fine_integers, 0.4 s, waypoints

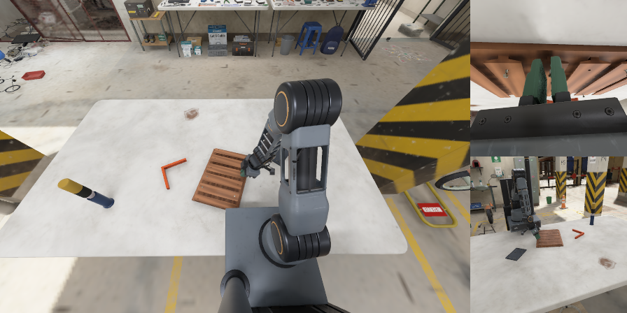R 370 106 37, 3 37 -93, -100 3 -2, 10. Base. Camera 10 164 733, 55 -2 -83, -3 -100 0
36961,10575,3666,-19797,20282,3623,1006,0,0,0

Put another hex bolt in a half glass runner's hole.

36963,10581,3959,-19803,20281,3624,1006,0,0,-1
